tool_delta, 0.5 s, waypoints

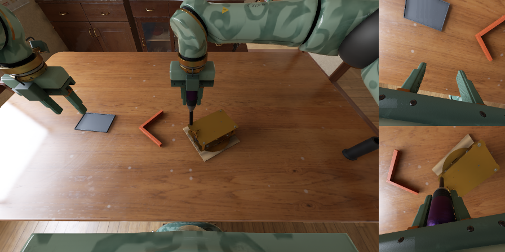R 7 331 329, 0 100 -1, 100 0 0, 34. L -337 311 275, 1 100 1, 100 -1 0, 60. Base. Head 0 55. Camera 533, 0 82 57, 100 0 0

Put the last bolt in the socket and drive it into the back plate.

R501500504500500501466 L501500500 B500500500
